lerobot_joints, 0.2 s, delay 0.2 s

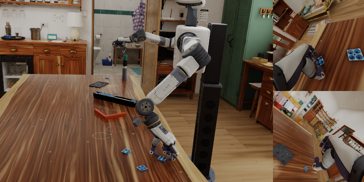R joints 20 74 -14 125 32 -58 44, 561 -380 270, 46 -14 -88, 89 3 46, 26, tips 16 19 106, 17 76 107, 6 44 74, -10 40 66, -21 39 60. L joints 92 93 -135 67 79 -77 139, 181 769 4, 0 0 -100, 93 -38 0, 26, tips 16 -18 107, 16 -75 107, 6 -44 74, -10 -40 66, -21 -39 60. Torso joints 669. Base. Camera 229 1787 574, 7 -96 -28, -99 -9 5
{"right_j1.pos": 19.6, "right_j2.pos": 73.8, "right_j3.pos": -14.4, "right_j4.pos": 125.1, "right_j5.pos": 31.9, "right_j6.pos": -58.2, "right_j7.pos": 44.4, "right_grip.pos": 27, "right_thumb_x.pos": 16.3, "right_thumb_y.pos": 18.5, "right_thumb_z.pos": 106.4, "right_index_x.pos": 16.7, "right_index_y.pos": 75.8, "right_index_z.pos": 107.4, "right_middle_x.pos": 6.4, "right_middle_y.pos": 43.7, "right_middle_z.pos": 73.8, "right_ring_x.pos": -9.9, "right_ring_y.pos": 40.1, "right_ring_z.pos": 65.8, "right_little_x.pos": -21.2, "right_little_y.pos": 39.0, "right_little_z.pos": 59.8, "left_j1.pos": 92.2, "left_j2.pos": 92.6, "left_j3.pos": -135.2, "left_j4.pos": 67.5, "left_j5.pos": 79.4, "left_j6.pos": -76.6, "left_j7.pos": 139.5, "left_grip.pos": 27, "left_thumb_x.pos": 16.3, "left_thumb_y.pos": -18.5, "left_thumb_z.pos": 106.7, "left_index_x.pos": 16.3, "left_index_y.pos": -75.5, "left_index_z.pos": 107.3, "left_middle_x.pos": 6.0, "left_middle_y.pos": -43.8, "left_middle_z.pos": 74.0, "left_ring_x.pos": -9.8, "left_ring_y.pos": -40.0, "left_ring_z.pos": 65.8, "left_little_x.pos": -21.2, "left_little_y.pos": -38.9, "left_little_z.pos": 59.7, "t1.pos": 669.0, "forward.pos": 0.0, "left.pos": 0.0, "turn_left.pos": 0.0}

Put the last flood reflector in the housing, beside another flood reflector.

{"right_j1.pos": 19.6, "right_j2.pos": 73.9, "right_j3.pos": -14.3, "right_j4.pos": 125.1, "right_j5.pos": 32.0, "right_j6.pos": -58.1, "right_j7.pos": 44.4, "right_grip.pos": 28, "right_thumb_x.pos": 16.4, "right_thumb_y.pos": 19.1, "right_thumb_z.pos": 106.4, "right_index_x.pos": 16.7, "right_index_y.pos": 75.8, "right_index_z.pos": 107.4, "right_middle_x.pos": 6.4, "right_middle_y.pos": 43.9, "right_middle_z.pos": 73.2, "right_ring_x.pos": -9.9, "right_ring_y.pos": 41.0, "right_ring_z.pos": 65.8, "right_little_x.pos": -21.0, "right_little_y.pos": 39.0, "right_little_z.pos": 59.8, "left_j1.pos": 90.7, "left_j2.pos": 90.7, "left_j3.pos": -136.7, "left_j4.pos": 65.9, "left_j5.pos": 81.9, "left_j6.pos": -74.5, "left_j7.pos": 139.6, "left_grip.pos": 27, "left_thumb_x.pos": 15.9, "left_thumb_y.pos": -18.1, "left_thumb_z.pos": 107.2, "left_index_x.pos": 16.2, "left_index_y.pos": -75.5, "left_index_z.pos": 107.2, "left_middle_x.pos": 5.8, "left_middle_y.pos": -43.6, "left_middle_z.pos": 73.5, "left_ring_x.pos": -9.8, "left_ring_y.pos": -39.9, "left_ring_z.pos": 65.1, "left_little_x.pos": -21.1, "left_little_y.pos": -39.0, "left_little_z.pos": 59.8, "t1.pos": 669.0, "forward.pos": -0.1, "left.pos": 0.2, "turn_left.pos": 0.0}
